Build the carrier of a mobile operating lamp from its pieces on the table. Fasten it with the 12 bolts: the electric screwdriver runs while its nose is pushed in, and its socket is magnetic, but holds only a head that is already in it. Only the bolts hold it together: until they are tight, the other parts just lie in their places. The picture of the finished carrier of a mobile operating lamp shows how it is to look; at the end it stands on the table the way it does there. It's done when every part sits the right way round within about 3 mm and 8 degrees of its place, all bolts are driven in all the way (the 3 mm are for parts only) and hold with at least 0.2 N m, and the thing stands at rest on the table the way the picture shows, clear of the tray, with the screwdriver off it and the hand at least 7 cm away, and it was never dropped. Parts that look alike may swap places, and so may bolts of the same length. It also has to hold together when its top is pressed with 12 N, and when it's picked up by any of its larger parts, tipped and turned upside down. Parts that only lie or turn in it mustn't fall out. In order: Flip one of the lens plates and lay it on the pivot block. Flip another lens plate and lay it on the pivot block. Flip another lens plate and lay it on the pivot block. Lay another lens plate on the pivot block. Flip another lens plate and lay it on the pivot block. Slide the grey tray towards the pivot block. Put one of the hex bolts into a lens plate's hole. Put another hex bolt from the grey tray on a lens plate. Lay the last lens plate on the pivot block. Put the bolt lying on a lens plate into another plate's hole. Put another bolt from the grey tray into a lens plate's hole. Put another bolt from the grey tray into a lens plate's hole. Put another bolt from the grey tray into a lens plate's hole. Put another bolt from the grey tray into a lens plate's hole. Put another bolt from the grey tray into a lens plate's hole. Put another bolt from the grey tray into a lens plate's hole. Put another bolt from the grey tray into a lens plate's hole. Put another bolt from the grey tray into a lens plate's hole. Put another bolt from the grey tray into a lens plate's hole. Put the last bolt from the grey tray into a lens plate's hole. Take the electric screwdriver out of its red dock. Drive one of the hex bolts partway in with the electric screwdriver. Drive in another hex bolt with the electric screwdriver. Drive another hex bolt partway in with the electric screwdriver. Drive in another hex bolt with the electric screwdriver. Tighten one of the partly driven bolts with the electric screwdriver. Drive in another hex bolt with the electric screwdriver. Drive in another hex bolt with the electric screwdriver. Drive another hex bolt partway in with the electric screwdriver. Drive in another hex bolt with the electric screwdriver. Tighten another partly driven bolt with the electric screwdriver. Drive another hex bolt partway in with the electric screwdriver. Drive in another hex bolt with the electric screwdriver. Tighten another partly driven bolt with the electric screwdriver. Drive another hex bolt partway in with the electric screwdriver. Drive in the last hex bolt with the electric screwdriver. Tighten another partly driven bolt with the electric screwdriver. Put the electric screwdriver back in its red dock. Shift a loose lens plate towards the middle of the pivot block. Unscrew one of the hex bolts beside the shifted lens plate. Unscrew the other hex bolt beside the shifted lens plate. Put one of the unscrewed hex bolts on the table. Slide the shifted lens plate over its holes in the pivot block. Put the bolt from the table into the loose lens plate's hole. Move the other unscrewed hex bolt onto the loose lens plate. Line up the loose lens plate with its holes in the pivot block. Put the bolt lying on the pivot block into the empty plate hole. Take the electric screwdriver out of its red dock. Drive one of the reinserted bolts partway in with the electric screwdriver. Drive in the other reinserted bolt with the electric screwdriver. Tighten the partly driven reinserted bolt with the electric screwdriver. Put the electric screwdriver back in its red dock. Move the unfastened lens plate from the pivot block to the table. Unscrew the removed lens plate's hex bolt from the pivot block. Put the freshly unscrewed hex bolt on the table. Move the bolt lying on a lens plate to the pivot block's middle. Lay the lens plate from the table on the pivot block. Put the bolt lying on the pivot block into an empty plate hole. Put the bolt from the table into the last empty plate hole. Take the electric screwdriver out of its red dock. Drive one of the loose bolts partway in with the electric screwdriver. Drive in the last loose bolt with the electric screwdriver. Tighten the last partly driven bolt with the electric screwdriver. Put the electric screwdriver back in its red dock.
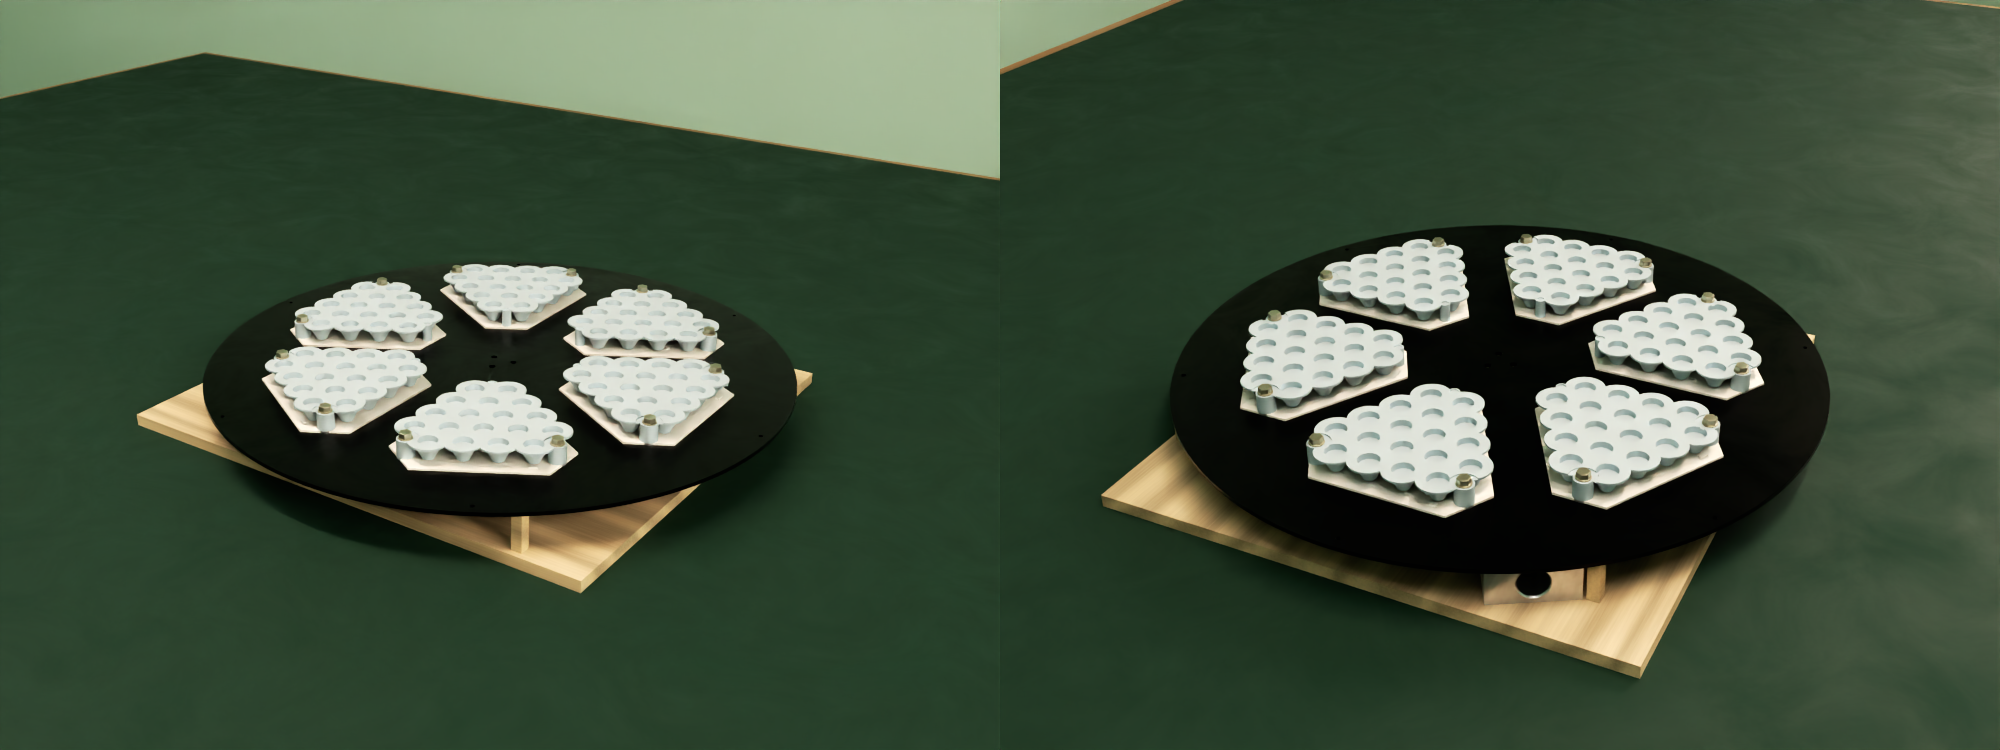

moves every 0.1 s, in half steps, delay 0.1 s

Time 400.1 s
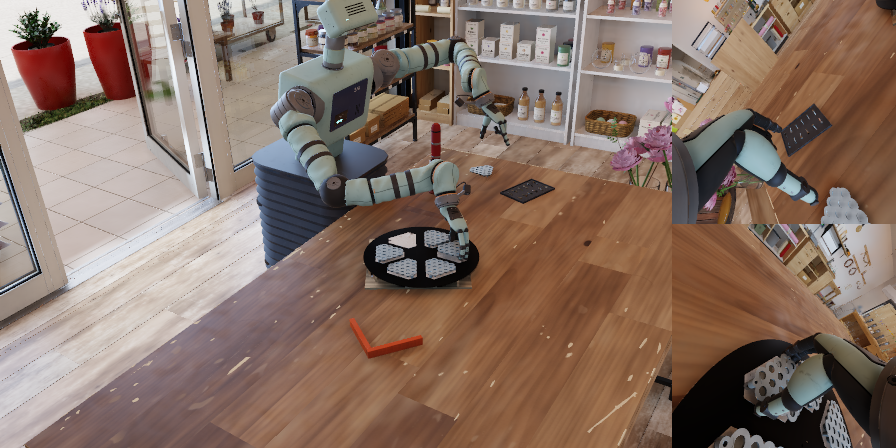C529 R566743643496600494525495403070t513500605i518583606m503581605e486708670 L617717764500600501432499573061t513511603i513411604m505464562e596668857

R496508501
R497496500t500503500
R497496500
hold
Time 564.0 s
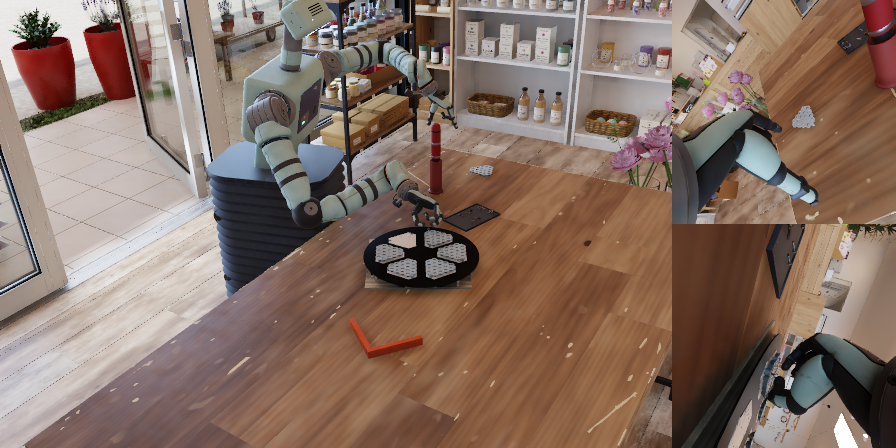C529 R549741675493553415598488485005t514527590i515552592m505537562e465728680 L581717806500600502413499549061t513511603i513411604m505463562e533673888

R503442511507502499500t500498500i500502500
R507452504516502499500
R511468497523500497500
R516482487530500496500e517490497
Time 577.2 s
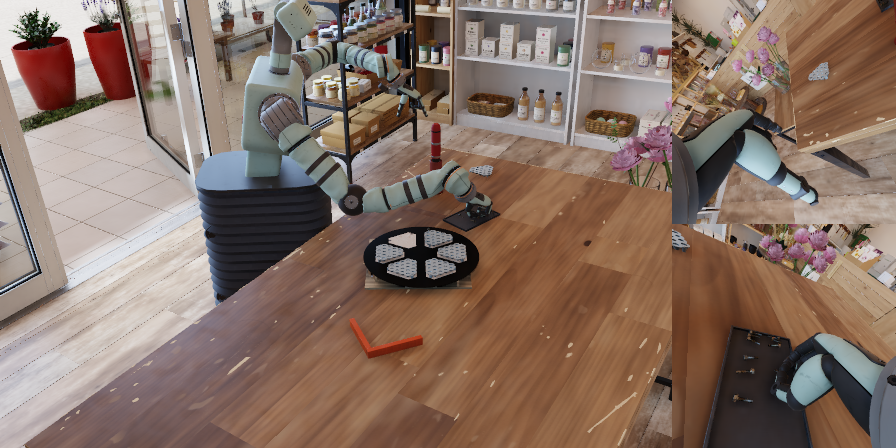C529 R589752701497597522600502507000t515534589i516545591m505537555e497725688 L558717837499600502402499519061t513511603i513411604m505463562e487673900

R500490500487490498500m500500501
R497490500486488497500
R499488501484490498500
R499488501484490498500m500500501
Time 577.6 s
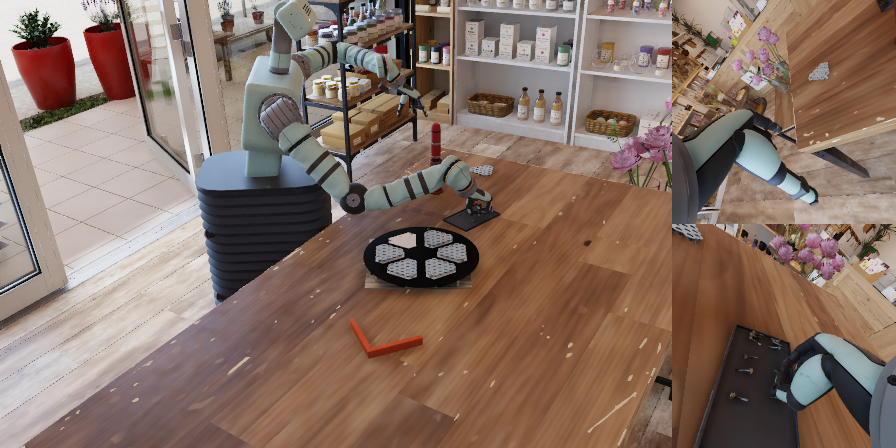C529 R589750701497599511599502515000t515534590i516545591m505537556e498724688 L558717837499600502402499519061t513511603i513411604m505463562e487673900

R499490501484490498500
R499490501486490500500
R499488501487490498500
R499488501486488497500
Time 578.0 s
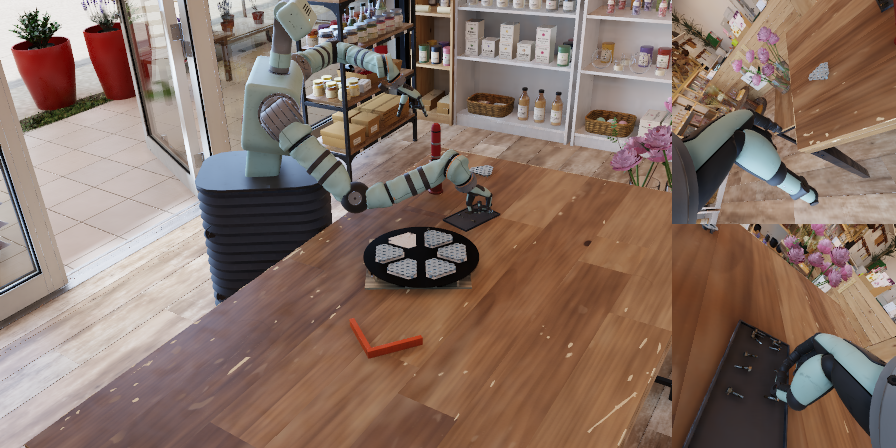C529 R589749701497600499597503522000t515534590i516545591m505537557e499723688 L558717837499600502402499519061t513511603i513411604m505463562e487673900

R497490500484488498500
R497492500484490498500
R497492500486490497500
R499490501486490497500
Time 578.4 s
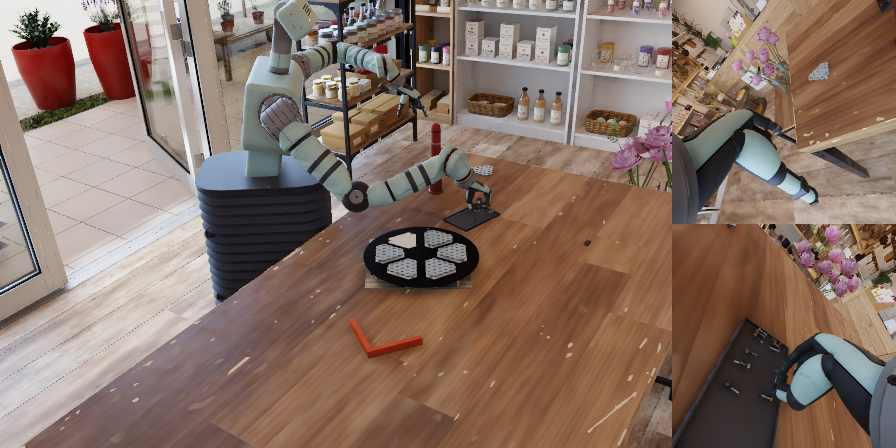C529 R589747700500599487595504530000t515534590i516545591m505537557e500722687 L558717837499600502402499519061t513511603i513411604m505463562e487673900

R499492501486490497500
R497492500486490497500
R496492501487490496500
R496490501486490494500
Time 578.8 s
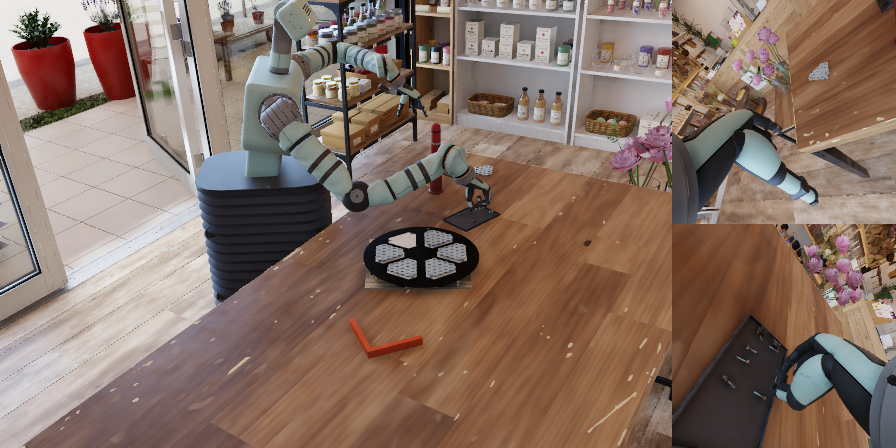C529 R589746700503597476593506537000t515534590i516545591m505537557e499722686 L558717837499600502402499519061t513511603i513411604m505463562e487673900

R497490500486490494500
R500490500486490494500
R499490499486490494500
R499490499487490496500
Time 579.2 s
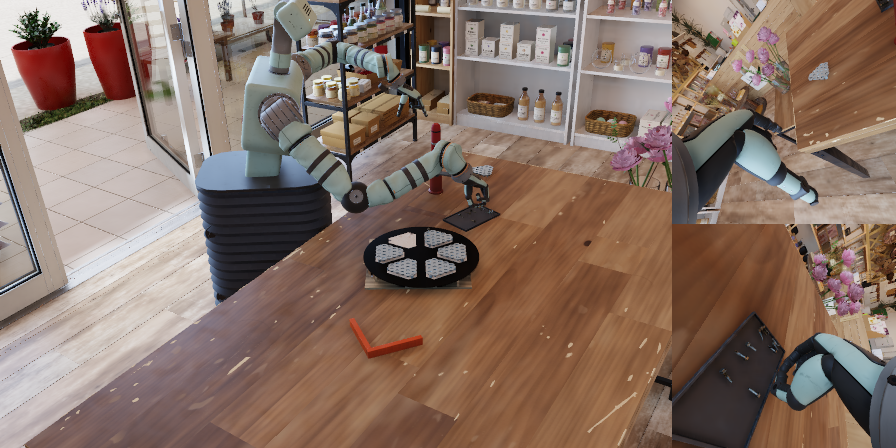C529 R589745700510594466590506543000t515534590i516545591m505537557e499722685 L558717837499600502402499519061t513511603i513411604m505463562e487673900

R497490500487490496500
R497490500486490494500
R497490500486488494500
R497490500486488494500
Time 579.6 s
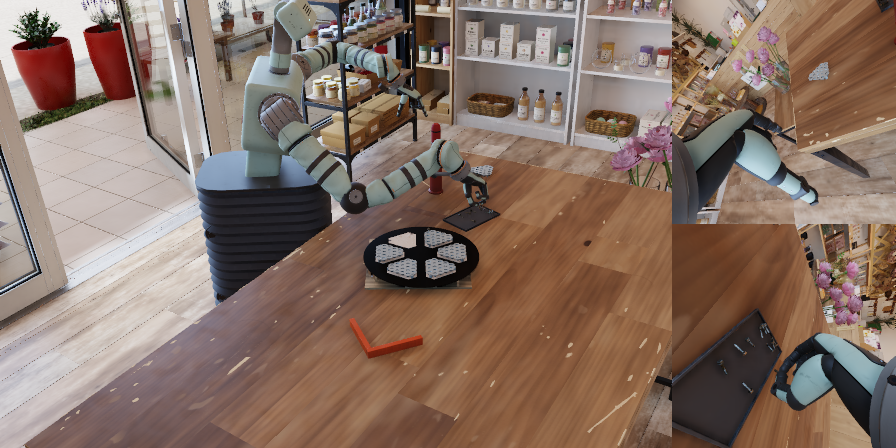C529 R589743700517589458586507550000t515534590i516545591m505537557e498722684 L558717837499600502402499519061t513511603i513411604m505463562e487673900

R497492500486490494500
R497494500486490494500
R497492500489490494500
R497490500489490494500
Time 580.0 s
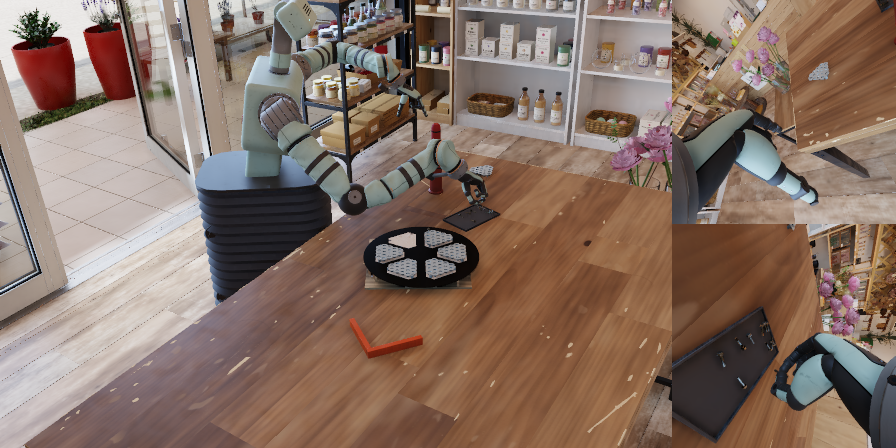C529 R589742700525583450582509556000t515534590i516545591m505537557e497722682 L558717837499600502402499519061t513511603i513411604m505463562e487673900

R497490500487490493500
R497490500487490490500
R497492500487490490500
R497492497489490491500
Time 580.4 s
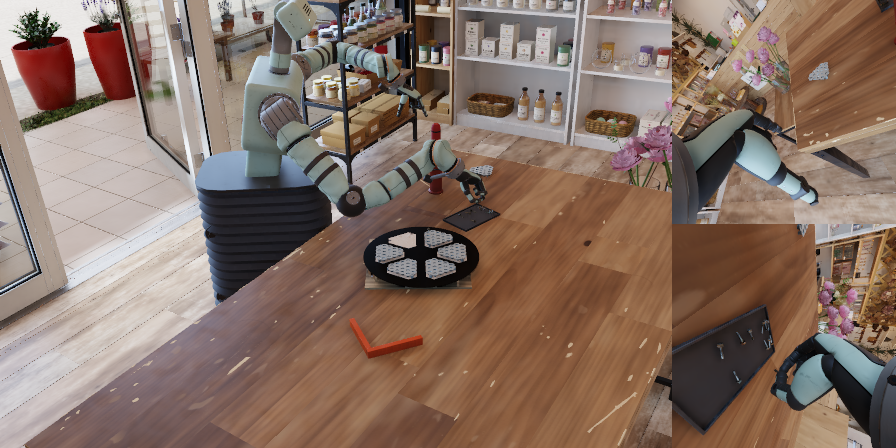C529 R589740700534576445578510561000t515534590i516545591m505537557e495722680 L558717837499600502402499519061t513511603i513411604m505463562e487673900

R497492497489490491500
R497492500489490491500
R497492500489490491500
R496492499487490490500
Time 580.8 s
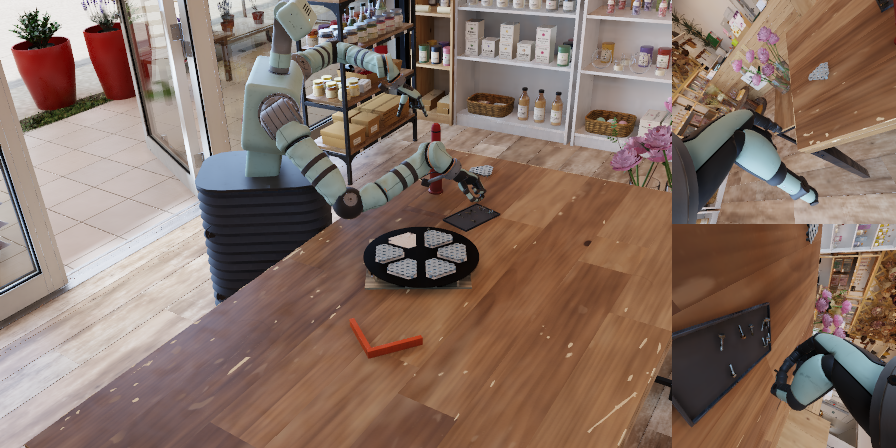C529 R590739699543568441574511566000t515534590i516545591m505537557e493722677 L558717837499600502402499519061t513511603i513411604m505463562e487673900

R496492499487490490500
R499490499489488491500
R499490499489488491500
R496492499489490491500
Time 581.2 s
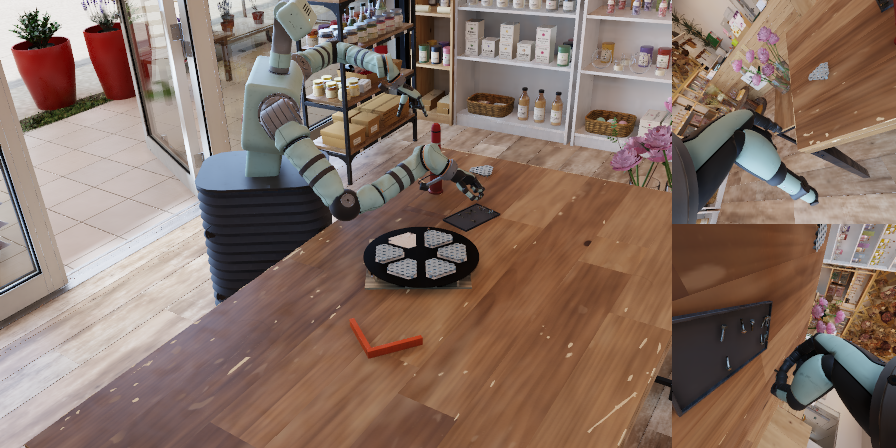C529 R590738699553559439569512571000t515534590i516545591m505537557e491722674 L558717837499600502402499519061t513511603i513411604m505463562e487673900

R496492499489490491500
R496488496489490491500
R492482491492488494500
R487480487496486496500
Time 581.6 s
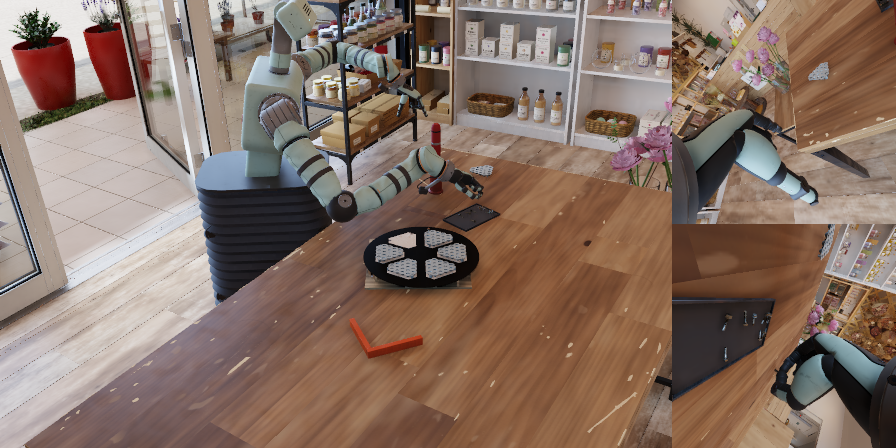C529 R589736698561551439564514576000t515534590i516545591m505537557e488721670 L558717837499600502402499519061t513511603i513411604m505463562e487673900

R483484480499486499500
R483488480500486500500
R486492483500488500500
R490496487500492500500
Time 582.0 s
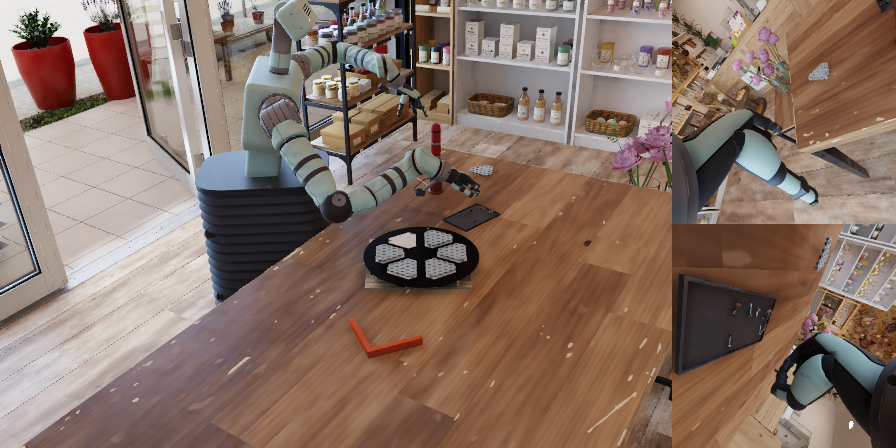C529 R586733694568549445556514582000t515534590i516545591m505537557e484716663 L558717837499600502402499519061t513511603i513411604m505463562e487673900

R494498494
hold
hold
hold
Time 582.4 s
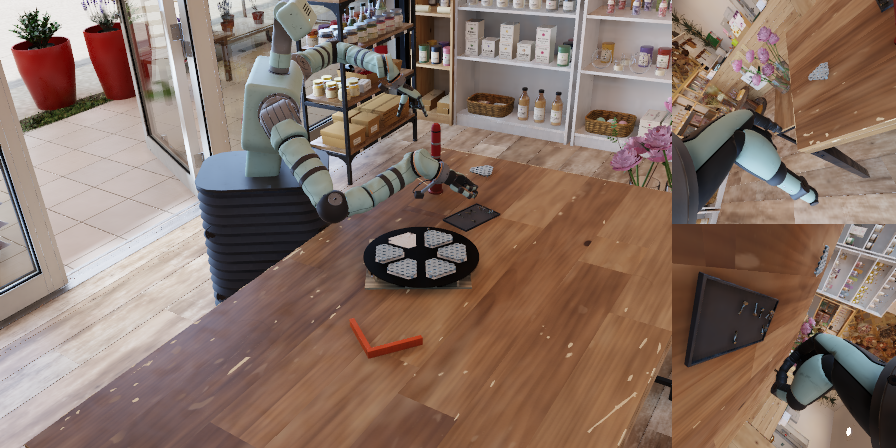C529 R586733693569549447554514583000t515534590i516545591m505537557e483716662 L558717837499600502402499519061t513511603i513411604m505463562e487673900

hold
B498498497
B490491485
B479482469
R490494490 B468474455
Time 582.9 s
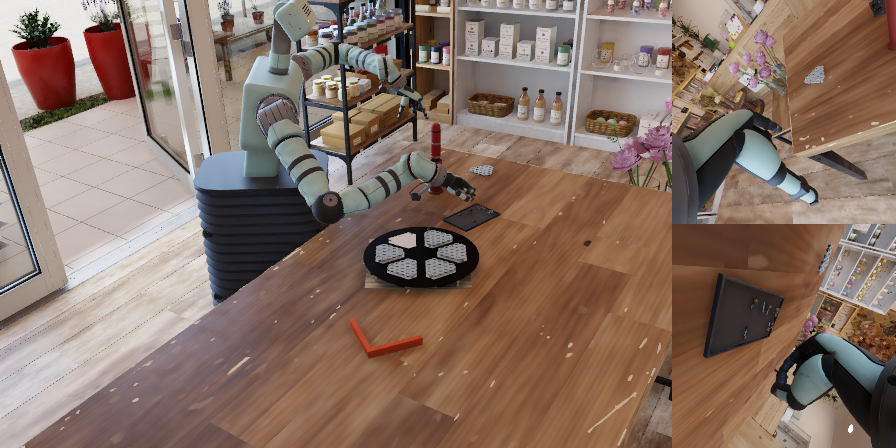C529 R578733683566549443558515580000t515534590i516545591m505537557e473716655 L558718828499600501403498524061t513511603i513411604m505463562e489672893

B461468445
B458465440
B458466440
B462470446
